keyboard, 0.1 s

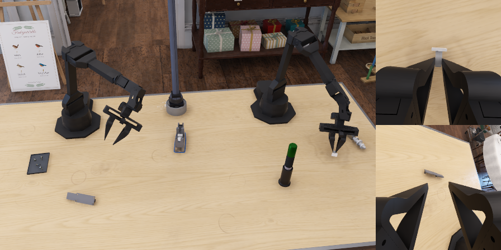R -287 933 1024, -52 67 -53, -82 -56 10, 33. L 612 1111 1153, -6 94 -34, -97 2 23, 9. Camera 1152, 0 64 76, 100 0 0

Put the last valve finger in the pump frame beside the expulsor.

R> d19 w10 i2 l5 L> a7 r3 w1 i1 e5 l1 x5
